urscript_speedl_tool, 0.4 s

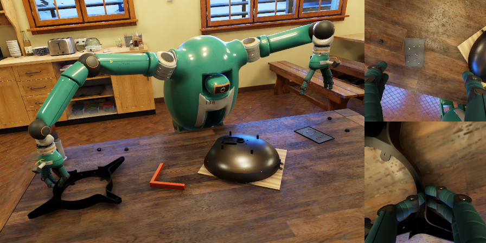R -516 589 808, 0 100 0, -99 0 13, 0, tips 0 -5 141, 12 6 143, -12 6 143. L 535 369 1062, 0 100 0, -92 0 -40, 126, tips 0 75 145, 12 -74 147, -12 -74 147. Base. Camera 614, -3 41 91, 100 8 0

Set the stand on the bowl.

speedl(in_tool([0.001, -0.004, -0.026, 0.00, 0.00, 0.00]), a=5) # right
rq_move(255) # right
set_thumb([0.000, 0.014, -0.008]) # right
set_index([0.000, -0.011, -0.006]) # right
set_middle([0.000, -0.011, -0.006]) # right
speedl(in_tool([0.001, -0.004, -0.007, 0.00, 0.00, 0.00]), a=5) # left
rq_move(0) # left
set_thumb([0.000, -0.003, 0.000]) # left
set_index([0.000, 0.003, 0.000]) # left
set_middle([0.000, 0.003, 0.000]) # left
set_base([0.000, 0.000, 0.000])
